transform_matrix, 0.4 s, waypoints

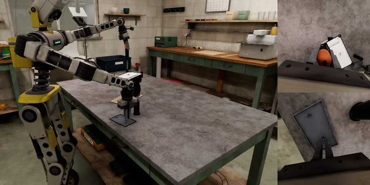R 508 -71 795, -1 0 -100, 81 59 0, 10. L 490 487 1149, 24 9 -97, 33 -94 0, 34. Base. Camera 567 -1196 1336, 1 95 -32, 100 -1 0
right matrix: -0.593 0.805 -0.007 0.508 0.805 0.593 0.003 -0.071 0.006 -0.004 -1.000 0.795; gripper: 0.010
left matrix: 0.913 0.328 0.244 0.490 0.316 -0.945 0.088 0.487 0.259 -0.003 -0.966 1.149; gripper: 0.034
base: 0.000 0.000 0.000

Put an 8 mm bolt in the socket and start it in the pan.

right matrix: -0.592 0.806 -0.009 0.508 0.806 0.592 0.003 -0.070 0.008 -0.006 -1.000 0.775
left matrix: 0.913 0.327 0.245 0.490 0.315 -0.945 0.088 0.487 0.260 -0.003 -0.966 1.146; gripper: 0.024
